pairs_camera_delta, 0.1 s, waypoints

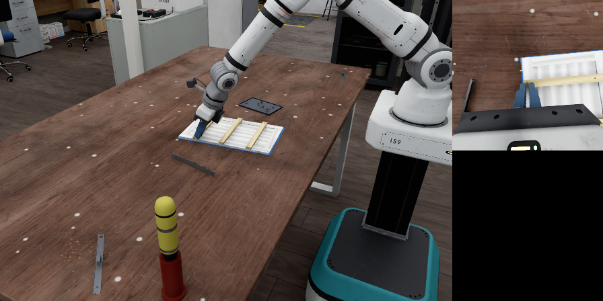R -88 -56 1233, -37 72 59, 36 -47 80, 6. Base. Camera 603, 0 -86 -51

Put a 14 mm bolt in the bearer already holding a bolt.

position x=+0 y=+1 z=+0 rotation rx=+0.0 ry=-0.1 rz=+0.0 grip=+9
